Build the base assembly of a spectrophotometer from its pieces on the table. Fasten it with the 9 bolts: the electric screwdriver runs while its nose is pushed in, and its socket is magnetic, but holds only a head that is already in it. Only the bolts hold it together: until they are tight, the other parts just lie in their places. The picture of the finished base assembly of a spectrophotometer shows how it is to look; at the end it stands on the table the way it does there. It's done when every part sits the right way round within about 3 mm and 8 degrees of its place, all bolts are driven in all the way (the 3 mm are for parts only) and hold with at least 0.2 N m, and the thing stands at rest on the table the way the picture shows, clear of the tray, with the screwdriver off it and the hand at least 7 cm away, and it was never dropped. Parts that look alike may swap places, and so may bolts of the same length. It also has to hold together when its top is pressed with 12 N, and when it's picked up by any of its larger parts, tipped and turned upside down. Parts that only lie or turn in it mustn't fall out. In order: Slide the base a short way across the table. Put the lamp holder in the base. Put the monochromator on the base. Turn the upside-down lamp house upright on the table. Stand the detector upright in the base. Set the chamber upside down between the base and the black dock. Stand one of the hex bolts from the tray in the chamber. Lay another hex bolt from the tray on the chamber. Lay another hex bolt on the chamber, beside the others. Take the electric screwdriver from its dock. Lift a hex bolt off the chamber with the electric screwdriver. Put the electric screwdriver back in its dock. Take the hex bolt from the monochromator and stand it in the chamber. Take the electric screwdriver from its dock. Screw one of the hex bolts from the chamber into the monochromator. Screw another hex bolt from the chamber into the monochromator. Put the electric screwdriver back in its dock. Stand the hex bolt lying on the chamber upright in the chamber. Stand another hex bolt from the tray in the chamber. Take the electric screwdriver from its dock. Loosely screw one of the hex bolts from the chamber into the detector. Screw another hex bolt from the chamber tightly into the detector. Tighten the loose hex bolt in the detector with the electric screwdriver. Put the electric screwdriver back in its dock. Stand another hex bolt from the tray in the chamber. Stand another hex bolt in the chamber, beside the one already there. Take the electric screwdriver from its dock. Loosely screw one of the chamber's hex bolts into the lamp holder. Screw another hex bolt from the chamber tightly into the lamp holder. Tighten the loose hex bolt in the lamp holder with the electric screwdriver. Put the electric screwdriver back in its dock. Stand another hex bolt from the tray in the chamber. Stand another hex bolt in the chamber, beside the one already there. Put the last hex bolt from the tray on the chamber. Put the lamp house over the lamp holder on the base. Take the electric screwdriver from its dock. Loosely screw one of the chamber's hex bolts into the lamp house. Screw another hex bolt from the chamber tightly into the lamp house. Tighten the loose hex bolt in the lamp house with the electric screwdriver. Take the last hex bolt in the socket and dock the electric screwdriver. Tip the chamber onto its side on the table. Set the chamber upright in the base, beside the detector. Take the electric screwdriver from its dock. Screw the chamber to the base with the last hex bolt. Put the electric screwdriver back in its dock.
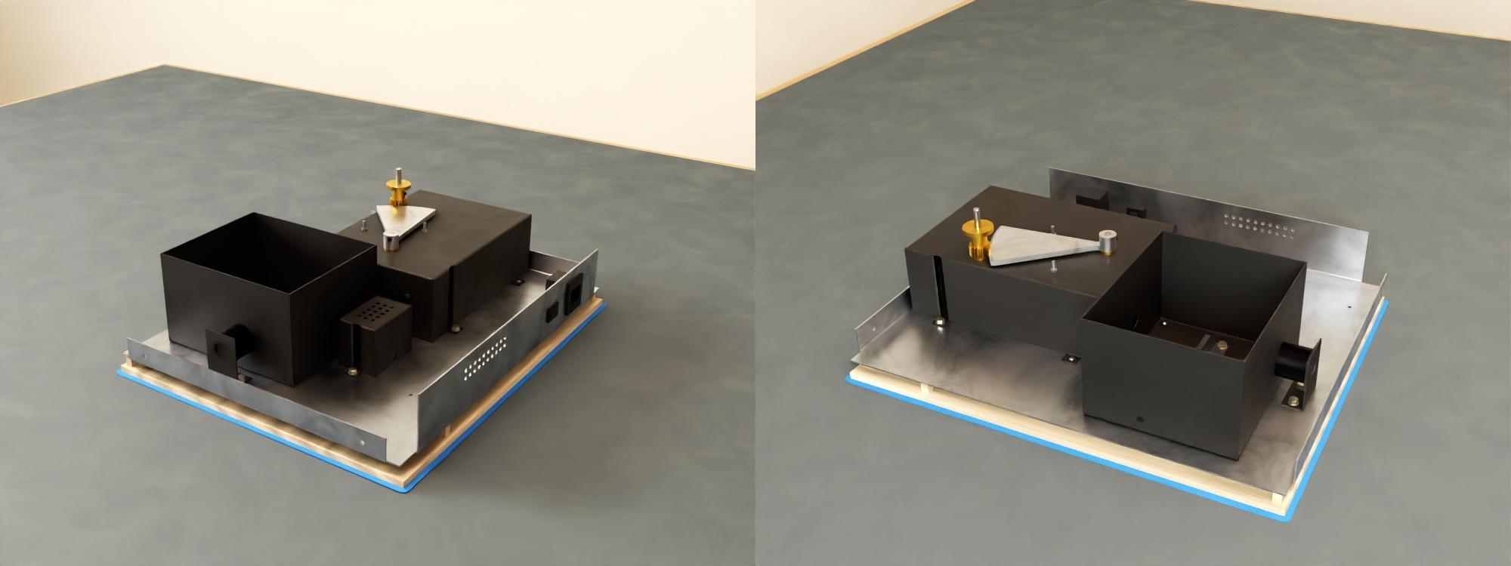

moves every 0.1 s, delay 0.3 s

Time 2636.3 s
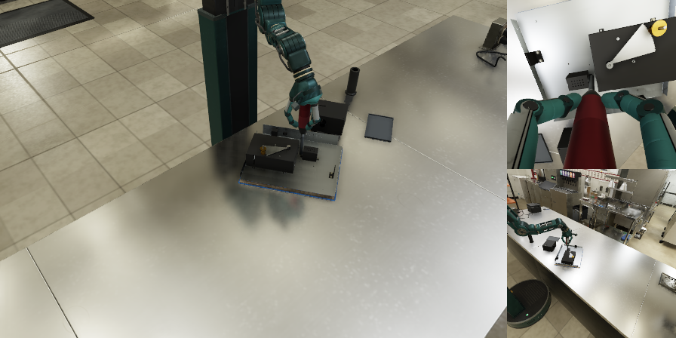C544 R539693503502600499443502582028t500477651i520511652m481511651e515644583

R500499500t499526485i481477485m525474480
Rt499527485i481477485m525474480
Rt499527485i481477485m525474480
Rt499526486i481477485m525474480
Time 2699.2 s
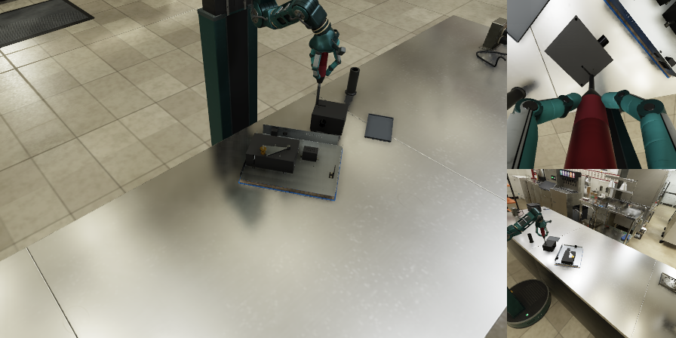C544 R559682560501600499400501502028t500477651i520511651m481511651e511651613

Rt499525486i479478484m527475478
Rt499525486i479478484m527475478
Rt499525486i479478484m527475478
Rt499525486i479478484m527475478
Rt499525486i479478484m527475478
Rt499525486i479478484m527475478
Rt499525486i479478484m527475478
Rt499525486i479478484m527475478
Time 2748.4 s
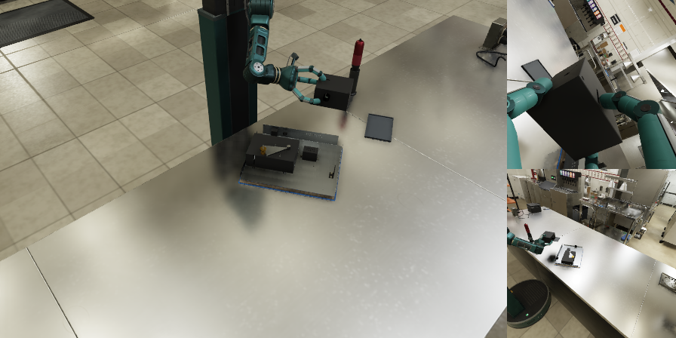C544 R561691556594504467473451417083t500438652i517510652m442534652e508646617

R510500494509504514500i469489480m544480493
R510499494509504514500i469489480m544480493
R510500494509504515500t500532496i469489480m545480493
R511500493509504515500i469489480m545480493
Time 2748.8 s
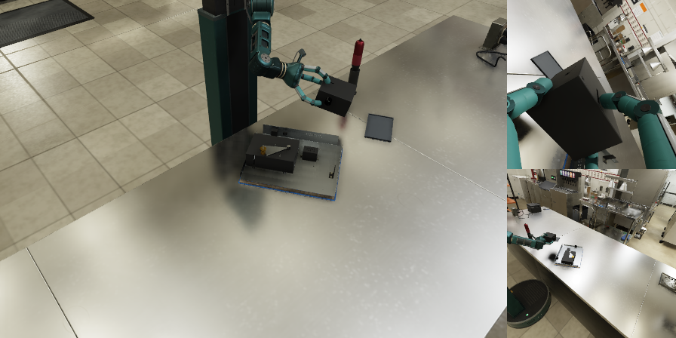C544 R564692554590526465478457412083t500438652i517510652m442534652e508646620

R511500493509504514500i469489480m545480493
R511500494509504514500i469489480m545480493
R511500494509504515500i469489480m545480493
R511500494509504515500i469489481m545480493
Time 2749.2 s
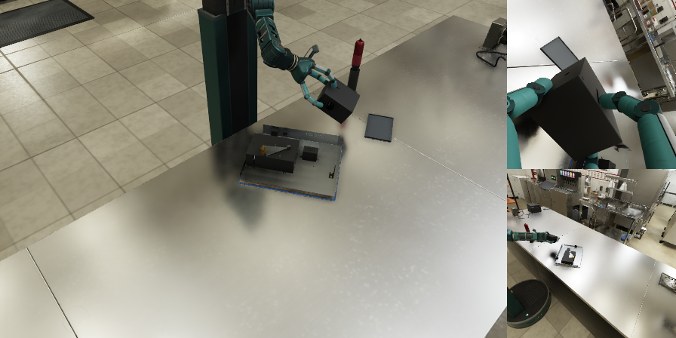C544 R569693551579550465481466408082t500438652i517510652m442534652e508646619

R511500494509504515500i469489481m545480493
R511500493509504515500i469489481m545480493
R511501494509504515500i469489481m545480493
R512501494508505515500i469489481m545481493
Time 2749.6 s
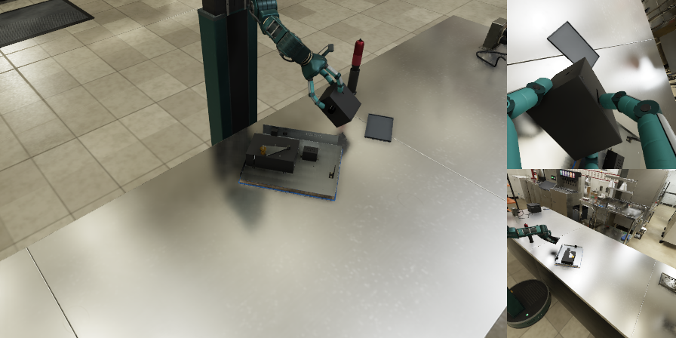C544 R573695548563571470482475405082t500438652i517510652m442534652e511646611

R512501494508505515500i469489481m545481493
R512501494509505515500i469489481m545481493
R511502493509505515500i469490481m545481493
R511503493509505515500i469490481m545481493
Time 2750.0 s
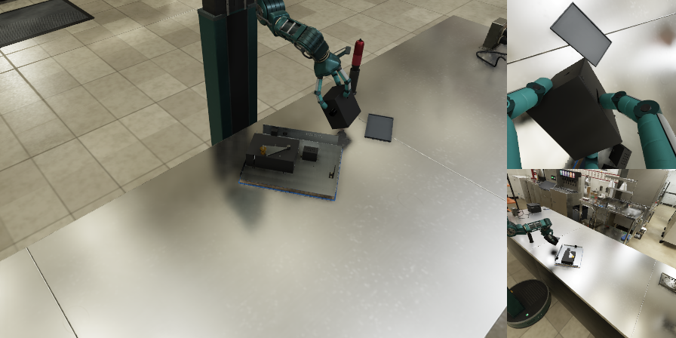C544 R577696546543587477480484403082t500438652i517510652m442534652e518644600

R512505494509505515500i469490481m545481493
R512507494509506515500i469490481m545481493
R512510494509506514500i469490481m545481493
R511510495507505511500t500531497i469490481m545481493
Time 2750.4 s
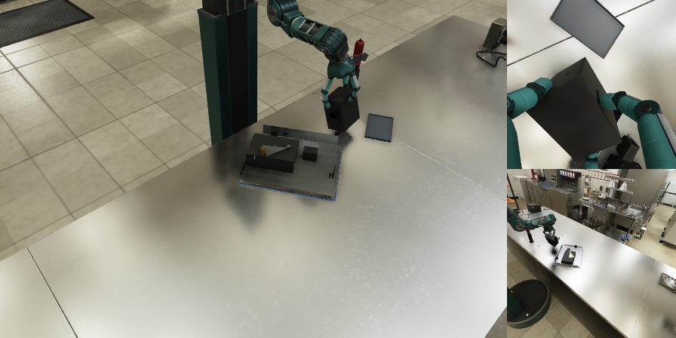C544 R582698543520597488475493403082t500438652i517510652m442534652e529638588

R508508497505504508500i469490481m545481493
R504504499504503505500i469490481m545481492
Ri469490481m545481492
R500499500i469490482m545481493
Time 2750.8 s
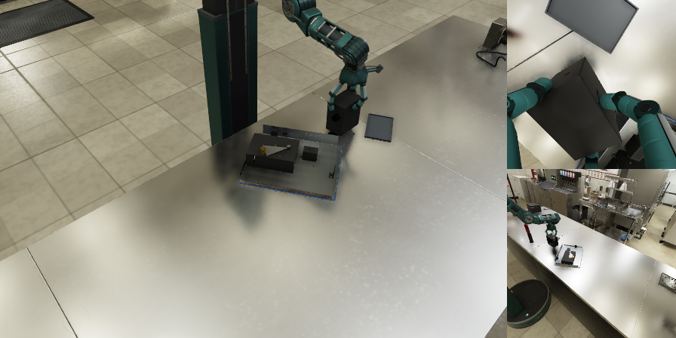C544 R586703541503600498468499405082t500438652i517510652m442534652e540628576

Ri469490481m543482493
Ri469490481m543482493
Ri469490481m544482493
Ri469490482m545481493
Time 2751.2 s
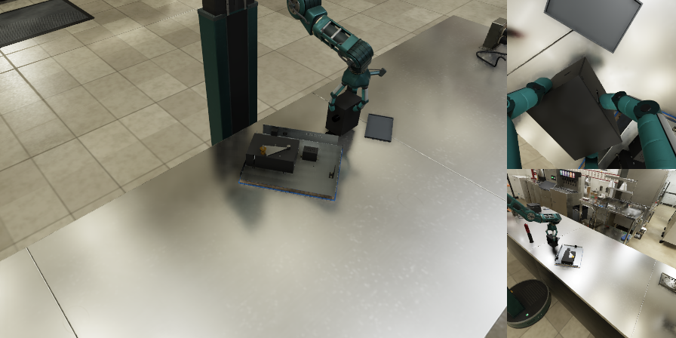C544 R586703541501600500467500406082t500438652i517510652m442534652e541626575

R500499500500500501500i469490482m545481493
Ri469491482m544482493
Ri469491481m544482493
Ri469491482m544482493
